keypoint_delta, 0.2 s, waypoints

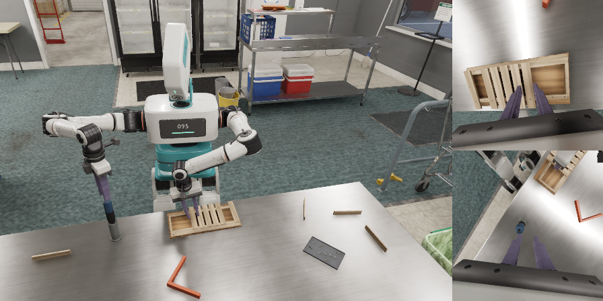R -431 763 842, 0 100 0, 66 0 -75, 32. L -123 989 971, 16 99 4, -96 17 -24, 32. Base. Camera 1035, 2 55 83, 100 -3 0

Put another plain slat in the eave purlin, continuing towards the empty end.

R479498493501500501498500499 L506474498500500500500500503 B500500500
